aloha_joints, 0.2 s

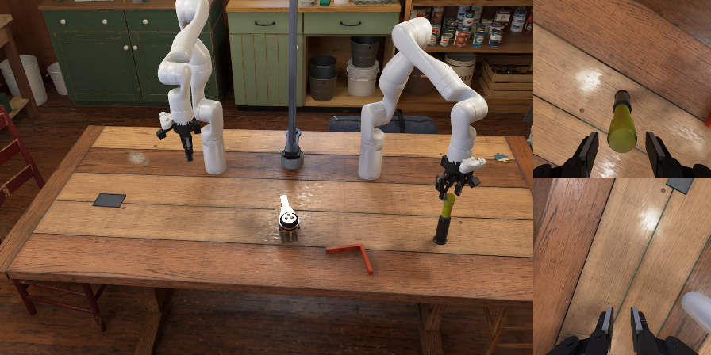R joints -17 3 -15 107 0 70 -65, 370 -340 1051, 0 1 -100, -92 -38 0, 20. L joints -23 24 11 93 -5 64 5, 448 559 981, 0 0 -100, 50 -87 0, 55. Camera 1814 136 2060, -79 -11 -60, -11 99 -4
[-0.400, 0.417, 0.192, 1.624, -0.083, 1.113, 0.091, 0.64, -0.305, 0.045, -0.270, 1.873, 0.005, 1.226, -1.143, 0.24]

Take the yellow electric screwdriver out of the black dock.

[-0.402, 0.431, 0.190, 1.645, -0.087, 1.077, 0.094, 0.64, -0.305, 0.045, -0.270, 1.872, 0.005, 1.226, -1.143, 0.24]
